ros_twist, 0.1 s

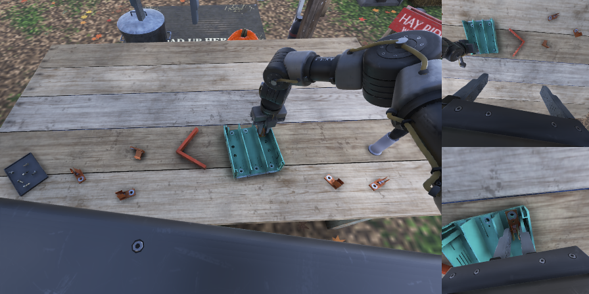R 573 -99 47, 0 0 -100, 29 -96 0, 19. L 563 180 448, 0 0 -100, 0 100 0, 110. Base. Head 7 60. Camera 116 8 682, 49 6 -87, 12 -99 0

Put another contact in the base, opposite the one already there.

right_twist: {linear: {x: -0.012, y: -0.030, z: 0.122}, angular: {x: 0.00, y: 0.00, z: 0.00}}
right_gripper: {position: 0.036}
left_twist: {linear: {x: 0.000, y: 0.000, z: 0.000}, angular: {x: 0.00, y: 0.00, z: 0.00}}
left_gripper: {position: 0.110}
cmd_vel: {linear: {x: 0.000, y: 0.000}, angular: {z: 0.00}}
head: {pan: 0.00, tilt: 0.00}
